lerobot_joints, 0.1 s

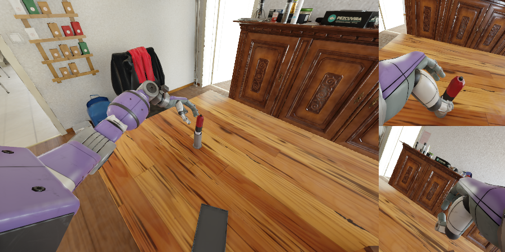R joints 29 60 13 121 50 -52 26, 539 -350 302, 52 13 -85, 85 0 52, 1, tips 18 35 107, 18 59 108, 6 43 74, -10 40 66. L joints 67 43 -14 61 83 -66 6, 631 332 172, 2 -69 -72, -99 -9 5, 56, tips 15 -11 124, 24 -82 125, 7 -83 125, -10 -40 66. Torso joints 433. Base. Head 32 39. Camera 158 46 567, 66 42 -63, 54 -84 0
{"right_j1.pos": 28.9, "right_j2.pos": 59.7, "right_j3.pos": 12.8, "right_j4.pos": 120.7, "right_j5.pos": 49.5, "right_j6.pos": -52.0, "right_j7.pos": 25.7, "right_grip.pos": 1, "right_thumb_x.pos": 17.6, "right_thumb_y.pos": 34.9, "right_thumb_z.pos": 106.6, "right_index_x.pos": 18.2, "right_index_y.pos": 59.2, "right_index_z.pos": 107.8, "right_middle_x.pos": 5.9, "right_middle_y.pos": 43.2, "right_middle_z.pos": 73.9, "right_ring_x.pos": -10.0, "right_ring_y.pos": 39.9, "right_ring_z.pos": 65.9, "left_j1.pos": 67.2, "left_j2.pos": 42.5, "left_j3.pos": -14.5, "left_j4.pos": 60.5, "left_j5.pos": 82.5, "left_j6.pos": -66.3, "left_j7.pos": 6.2, "left_grip.pos": 59, "left_thumb_x.pos": 14.8, "left_thumb_y.pos": -11.0, "left_thumb_z.pos": 124.4, "left_index_x.pos": 23.7, "left_index_y.pos": -82.2, "left_index_z.pos": 125.4, "left_middle_x.pos": 6.5, "left_middle_y.pos": -82.7, "left_middle_z.pos": 125.2, "left_ring_x.pos": -10.1, "left_ring_y.pos": -40.2, "left_ring_z.pos": 66.5, "t1.pos": 432.7, "forward.pos": 0.0, "left.pos": 0.0, "turn_left.pos": 0.0, "pan.pos": 32.4, "tilt.pos": 38.8}

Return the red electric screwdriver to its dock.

{"right_j1.pos": 29.0, "right_j2.pos": 59.8, "right_j3.pos": 12.8, "right_j4.pos": 120.8, "right_j5.pos": 49.6, "right_j6.pos": -52.1, "right_j7.pos": 25.7, "right_grip.pos": 2, "right_thumb_x.pos": 17.6, "right_thumb_y.pos": 34.6, "right_thumb_z.pos": 106.1, "right_index_x.pos": 18.8, "right_index_y.pos": 59.6, "right_index_z.pos": 107.8, "right_middle_x.pos": 6.2, "right_middle_y.pos": 43.4, "right_middle_z.pos": 73.7, "right_ring_x.pos": -10.0, "right_ring_y.pos": 39.8, "right_ring_z.pos": 65.9, "left_j1.pos": 70.6, "left_j2.pos": 45.6, "left_j3.pos": -16.4, "left_j4.pos": 62.7, "left_j5.pos": 84.0, "left_j6.pos": -68.8, "left_j7.pos": 9.9, "left_grip.pos": 59, "left_thumb_x.pos": 15.1, "left_thumb_y.pos": -10.8, "left_thumb_z.pos": 124.2, "left_index_x.pos": 23.5, "left_index_y.pos": -81.8, "left_index_z.pos": 126.0, "left_middle_x.pos": 6.6, "left_middle_y.pos": -82.8, "left_middle_z.pos": 125.3, "left_ring_x.pos": -10.2, "left_ring_y.pos": -40.3, "left_ring_z.pos": 66.5, "t1.pos": 432.2, "forward.pos": 0.0, "left.pos": 0.0, "turn_left.pos": 0.0, "pan.pos": 32.3, "tilt.pos": 38.8}
